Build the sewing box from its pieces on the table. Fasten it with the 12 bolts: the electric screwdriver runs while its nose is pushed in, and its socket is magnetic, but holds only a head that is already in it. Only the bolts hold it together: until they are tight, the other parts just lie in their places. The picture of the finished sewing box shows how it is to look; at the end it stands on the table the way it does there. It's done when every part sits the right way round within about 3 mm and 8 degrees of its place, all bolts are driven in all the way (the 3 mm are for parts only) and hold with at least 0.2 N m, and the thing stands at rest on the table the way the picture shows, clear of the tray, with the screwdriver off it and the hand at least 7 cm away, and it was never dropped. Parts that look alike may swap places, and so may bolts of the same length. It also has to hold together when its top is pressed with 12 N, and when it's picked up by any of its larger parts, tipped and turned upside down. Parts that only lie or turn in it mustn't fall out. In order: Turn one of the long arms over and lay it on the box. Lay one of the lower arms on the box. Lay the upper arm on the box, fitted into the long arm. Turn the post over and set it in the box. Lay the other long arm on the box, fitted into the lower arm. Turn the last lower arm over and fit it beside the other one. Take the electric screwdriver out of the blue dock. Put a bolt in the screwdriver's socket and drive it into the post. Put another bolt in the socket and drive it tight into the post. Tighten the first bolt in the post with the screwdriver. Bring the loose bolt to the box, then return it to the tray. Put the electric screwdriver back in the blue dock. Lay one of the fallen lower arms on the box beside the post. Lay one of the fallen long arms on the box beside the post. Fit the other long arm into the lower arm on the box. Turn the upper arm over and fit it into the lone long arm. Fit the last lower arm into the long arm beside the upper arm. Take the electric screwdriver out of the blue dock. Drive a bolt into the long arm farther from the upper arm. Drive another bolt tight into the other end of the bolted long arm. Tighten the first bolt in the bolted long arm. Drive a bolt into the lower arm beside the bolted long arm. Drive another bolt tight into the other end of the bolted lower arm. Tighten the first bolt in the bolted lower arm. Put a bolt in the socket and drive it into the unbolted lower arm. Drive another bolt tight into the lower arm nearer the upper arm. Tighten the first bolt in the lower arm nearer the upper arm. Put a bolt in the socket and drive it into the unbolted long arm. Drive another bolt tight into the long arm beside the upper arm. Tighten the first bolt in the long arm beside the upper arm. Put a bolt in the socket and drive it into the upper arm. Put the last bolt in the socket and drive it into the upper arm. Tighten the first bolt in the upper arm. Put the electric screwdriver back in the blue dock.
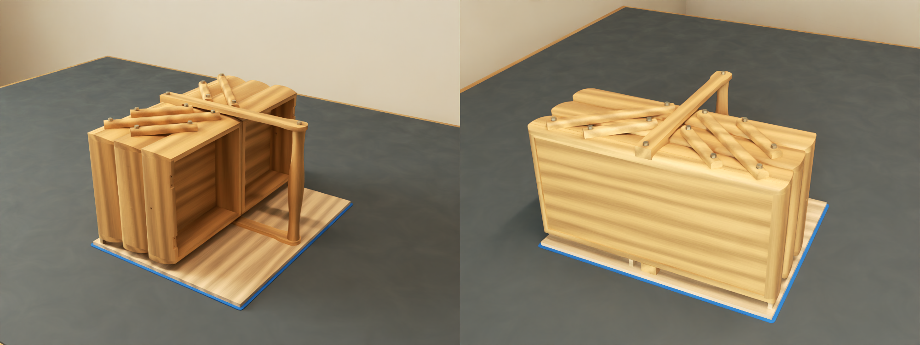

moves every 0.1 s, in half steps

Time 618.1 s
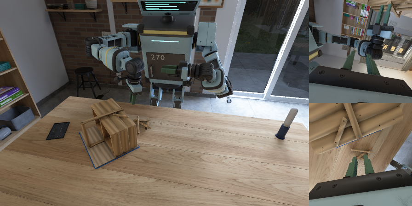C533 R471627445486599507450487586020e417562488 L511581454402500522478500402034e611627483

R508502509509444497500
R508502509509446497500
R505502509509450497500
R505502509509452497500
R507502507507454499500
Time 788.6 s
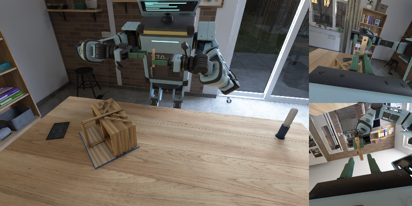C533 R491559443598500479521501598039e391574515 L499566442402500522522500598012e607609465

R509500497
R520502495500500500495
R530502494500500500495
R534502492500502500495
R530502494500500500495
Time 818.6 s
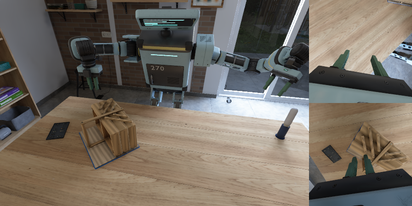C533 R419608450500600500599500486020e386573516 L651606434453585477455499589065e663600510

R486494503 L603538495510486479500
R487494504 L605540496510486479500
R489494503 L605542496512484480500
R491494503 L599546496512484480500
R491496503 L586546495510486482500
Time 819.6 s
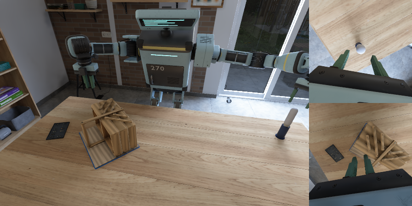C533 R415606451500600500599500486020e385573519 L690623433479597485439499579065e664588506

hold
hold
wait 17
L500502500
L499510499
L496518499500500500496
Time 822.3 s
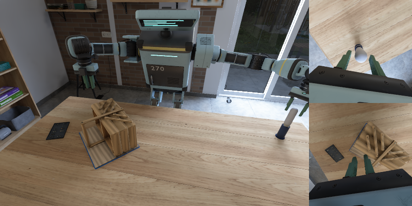C533 R415606451500600500599500486020e385573518 L687637431480597486439499579054e664591507

R500498500 L492538491499500501496
L492530494
L494522497
L497514497
L499508499
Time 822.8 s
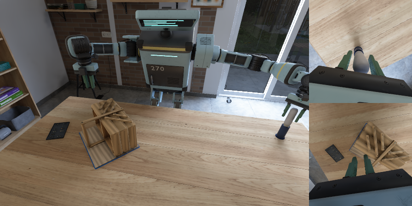C533 R415606451500600500599500486020e385573518 L685644429479597485439499579050e664592507

L500504500
L500502500500500500503
hold
L500500500500500500495
L500500500500500500460
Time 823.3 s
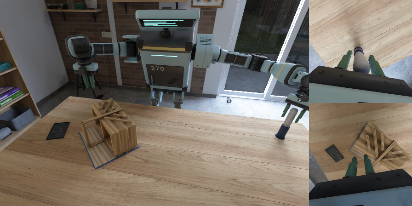C533 R415606451500600500599500486020e385573518 L685645429479597485439499579048e664592507

L500500500500500500460
L500500500500500500466
hold
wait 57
L499498501
L499494501
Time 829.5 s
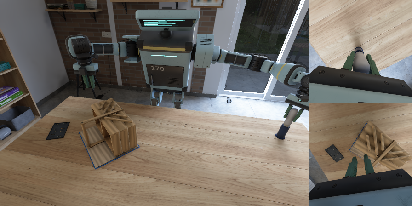C533 R415606451500600500599500486020e385573518 L685645429479597485439499579033e664592507

L499486501
L499470501
L500460500
L500456500
L500456500
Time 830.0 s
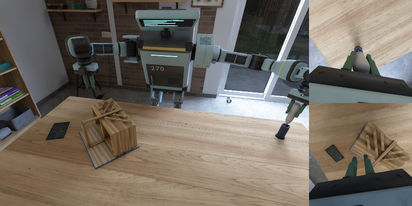C533 R415606451500600500599500486020e385573518 L685636430479597485439499579033e664591507

L500456500
L500456500
L500456500
L500456500
L500454500
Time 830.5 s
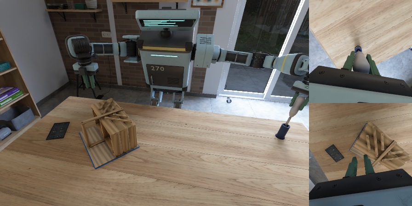C533 R415606451500600500599500486020e385573518 L685625429479597485439499579033e664588506

L500452500
L500458500
L500468500
L500482500
hold
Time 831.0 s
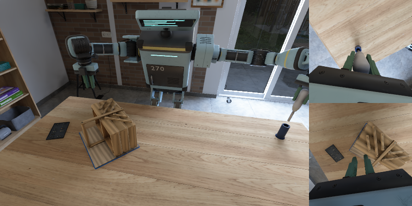C533 R415606451500600500599500486020e385573518 L685617429479597485439499579033e664584504

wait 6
B500499500
B500496500
B500493500
B500490500
B500487500
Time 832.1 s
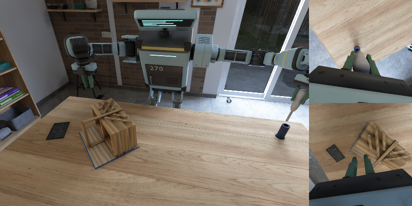C533 R412606452500600500599500486020e382573519 L683617430479597485439499579033e661584505

B500483500
B500480500
B500477500
B500475500
B500473500
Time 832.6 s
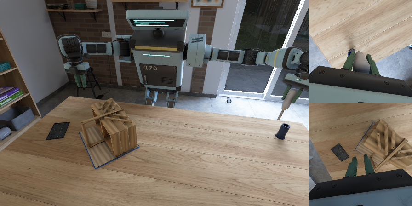C533 R401606454500600500599500486020e371573521 L671617432479597485439499579033e650584507

B500471500
B500468499
B500466499
B500465500
B500464500
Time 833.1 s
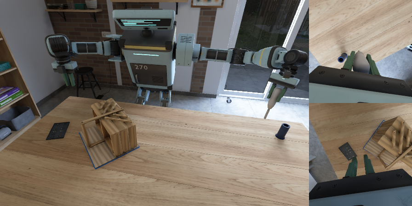C533 R383606458500600500599500486020e354573525 L654617436479597485439499579033e633584511

B500462500
B500462500
B500461500
B500461500
B500461500
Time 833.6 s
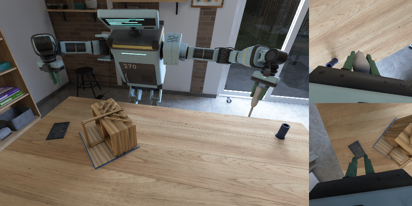C533 R363606462500600500599500486020e333573530 L633617440479597485439499579033e612584515

B500462500
B500462500
B500463499
B500465499
B500467500
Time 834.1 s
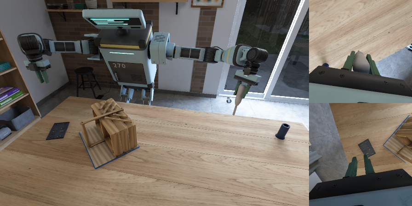C533 R343606467500600500599500486020e313573534 L613617444479597485439499580033e592584519

B500468500
B500470500
B500472500
B500474500
B500476500
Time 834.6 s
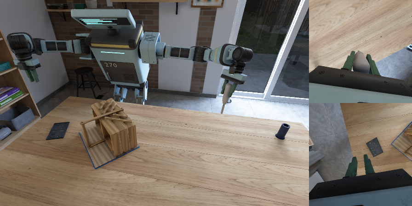C533 R327606470500600500599500486020e297573538 L597617448479597485439499580033e576584523

B500480500
B500483500
B500486500
B500489500
B500492500
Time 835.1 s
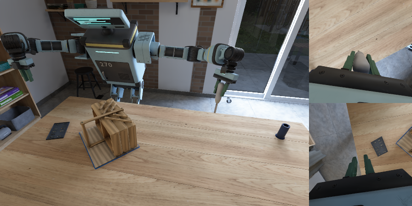C533 R318606472500600500599500486020e288573540 L588617450479597485439499580033e568584525

B500495500
hold
hold
hold
hold
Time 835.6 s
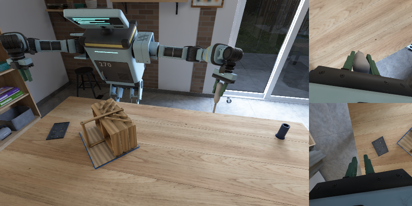C533 R317606473500600500599500486020e287573540 L587617450479597485439499580033e566584525

hold
hold
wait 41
R501498499500502500500
R504498496500504500500
R513504488500510500500
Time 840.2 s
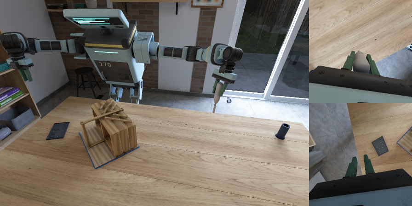C533 R317606472500600500599500484020e287573539 L587617450479597485439499580033e566584525

R523512478500518500503
R530530471500524500500
R535544467500530500494
R536554465500534500500
R535558464499536501500
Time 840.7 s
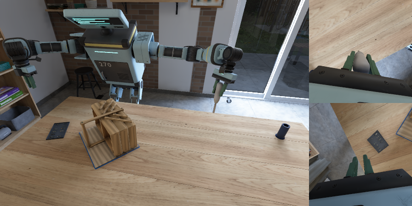C533 R326615465500600500592500461017e292575531 L587617450479597485439499580033e566584525

R533560465497536500500
R532562470499534499497
R529566472500534500500
R527564471500534500500
R527564471499534501500
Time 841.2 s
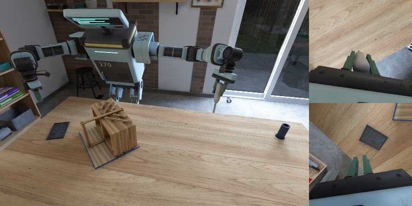C533 R335632456500600500574500433014e297583523 L587617450479597485439499580033e566584525

R526568472499536501497e522522474
R526568475499536499500
R526566475499534499500
R526568475500534500500
R525570476499534501500
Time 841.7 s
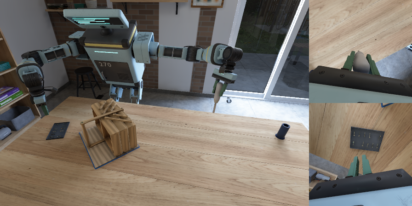C533 R343651449500600500548500412011e304590516 L587617450479597485439499580033e566584525

R523570478499534501500
R522568479500534500500
R517562483500530500500
R513554488497524500500
R509540492497516500500
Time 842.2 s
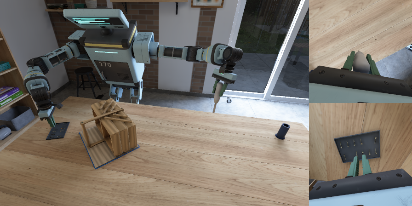C533 R348668444499600499520499402011e312599511 L587617450479597485439499580033e566584525

R503524494500508500500
R501510496
hold
hold
hold
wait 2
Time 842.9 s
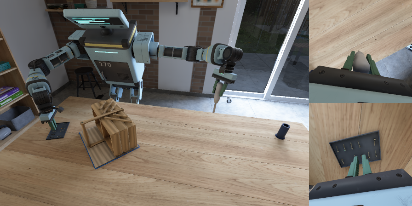C533 R349672443499600499517499401011e313601510 L587617450479597485439499580033e566584525

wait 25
L497498500
L494496497
L492496494
L487496493
L483496491499502499500
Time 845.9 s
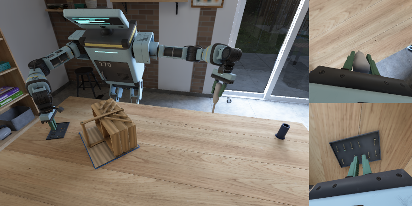C533 R349672443499600499517499401011e313601510 L585616449479597485440499580033e566583525

L482494490
L480492488e497500494
Re499496499 L479492487500502500500
L476492487e497500494
R500496497e503492500 L472488485499502499500
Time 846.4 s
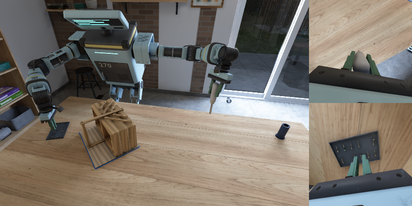C533 R349672443500600499517499401011e313601510 L579616445480597485441500581033e566582523

L471496490e499504496
Re503492500 L471486487496502499500
L469498491e499508496
Re504488501 L466482485
L469498494501500499500e499502496
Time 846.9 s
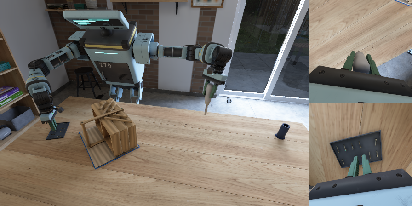C533 R349671443499600499517499401011e313602510 L571613441480597484442502581033e566581523

Re503490500 L468484489
L469500497e499506496
Re504492501 L466484494
L469500499e500504500
R500494497e503492500 L469488497
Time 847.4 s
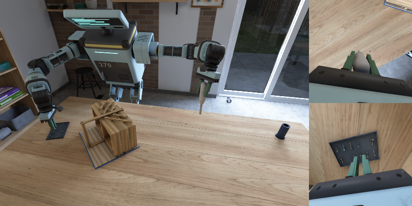C533 R349672443500600499517499401011e313600510 L562612440481597484442502581033e566579522

L472504502
L470490501
L472502505
L474496502500498500500
L476498504
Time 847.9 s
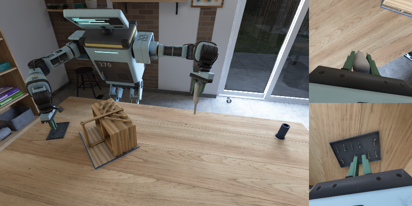C533 R349672443499600499517499401011e313601510 L555612440482597484441502581033e566580523

L477500505500498503500e501494504
Re500500500 L477500505
L480500505e501494504
Re497508500 L483504508503500500500
L484494504501498501500e501488504
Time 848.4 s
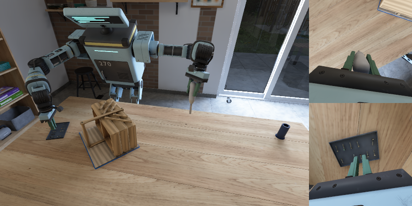C533 R349672443500600499517499401011e314599510 L549613441481597485440501580033e566580524

Re496512501 L486508508
L486492503e503488506
Re497512500 L490508507501500501500
L492492500499500501500e501486504
Re494514500 L497508506
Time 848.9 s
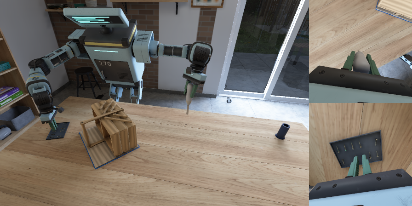C533 R349671443499600499517499401011e314600510 L546612442479597485439500580033e566581524

L496490499e500488503
Re494514500
Le500486503
Re496514501
Le501486504
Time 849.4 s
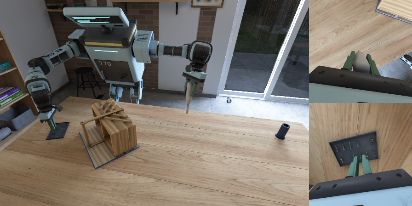C533 R349673444499600500517500401011e314600510 L546614443479597486439499579033e566581524

Re496514501
Le500488503
Re494516500
Le501486504
hold
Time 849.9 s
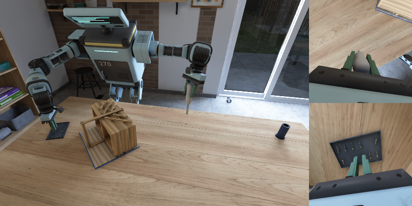C533 R349671443499600499517499401011e314600510 L546613442479597485439500580033e566581524

hold
hold
L492494500
L480490500
L459484495
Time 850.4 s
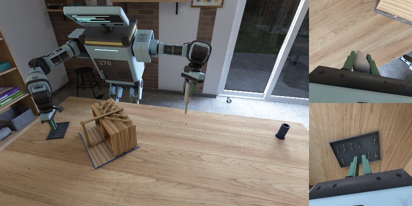C533 R349672443499600499517499401011e314599510 L543612442480597485439500579033e566578524

L439478492
L424472487
L415468487
L410464487
L410464487
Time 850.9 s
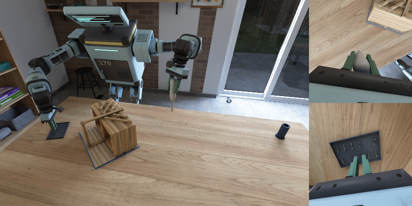C533 R349672443499600499517499401011e314599510 L521604438480597485439500580033e563567517

L411464486
L413464484
L411464486e461452460
L411466486
L411468486
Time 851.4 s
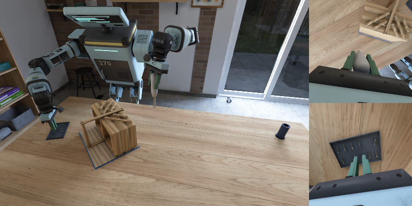C533 R349672443499600499517499401011e314599510 L496595433480597485439500580033e553552505

L410466487
L410470487
L408474485
L408476485
L411480486
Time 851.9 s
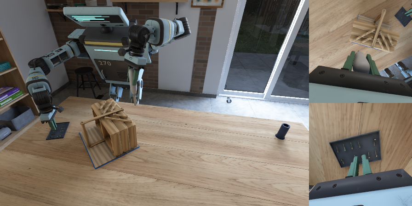C533 R349672443499600499517499401011e314599510 L471589429480597485439500580033e537540494

L408486485
L408492488
L420500489
L437510492e458506471
L461512494
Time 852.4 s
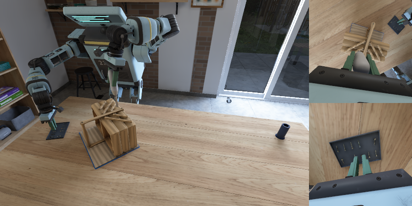C533 R348672443500600499517499401011e314599510 L450589425480597485439500580033e520536485

L483512497e492516486
L494508500
hold
hold
hold
hold
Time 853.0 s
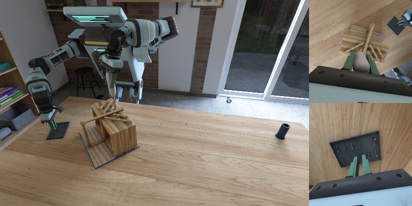C533 R349672443499600499517499401011e314599510 L449591425480597485439500580033e519538483

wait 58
R497502500
R496504499
R493506498
R493508498
R493508498
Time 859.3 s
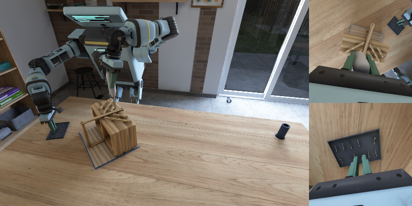C533 R347673443500600499517499401011e314600510 L449591425480597485439500580033e519538483

R494506497
R494506497
R493508498
R493508498
R493508498
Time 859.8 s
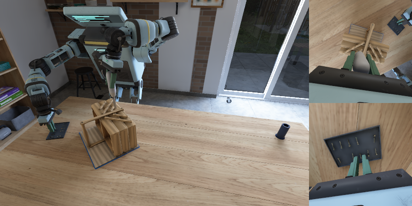C533 R346675442499600499517499401011e315601510 L449591425480597485439500580033e519538483

R496508499
R499508499
hold
R500502500
R500502500
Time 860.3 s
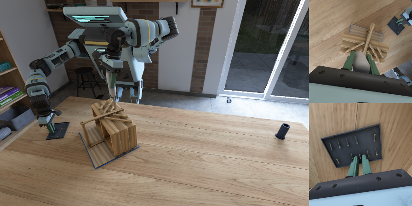C533 R345677442499600499517499401011e315601510 L449591425480597485439500580033e519538483

R501504501
R501504501
R500504500
hold
R499504501
hold
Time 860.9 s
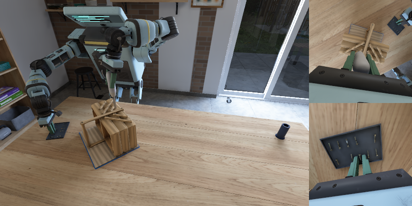C533 R345678442500600499517499401012e316602510 L449591425480597485439500580033e519538483

R500500500
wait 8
R499500501500500500497
hold
R500500500500502500497
hold
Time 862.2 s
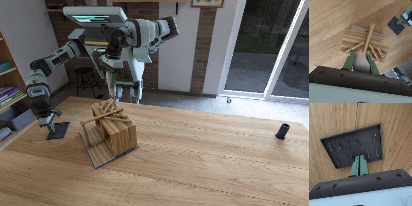C533 R345678442499600499516499401002e315602510 L449591425480597485439500580033e519538483

R500500500500500500500
R500496500
R500490500
R500484500
R500484500
R500484500
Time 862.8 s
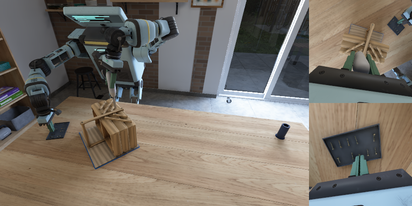C533 R345675442499600499516499401002e315601510 L449591425480597485439500580033e519538483

R500488500
hold
R499498501
hold
R500500500
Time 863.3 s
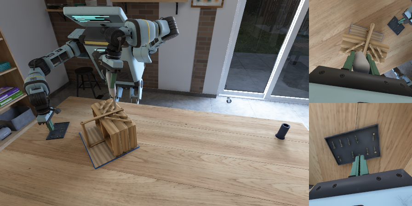C533 R345673442499600499516499401002e314600510 L449591425480597485439500580033e519538483

hold
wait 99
R500498500
R501494501500500497500
R504486501502500493500
R510478502502500487500
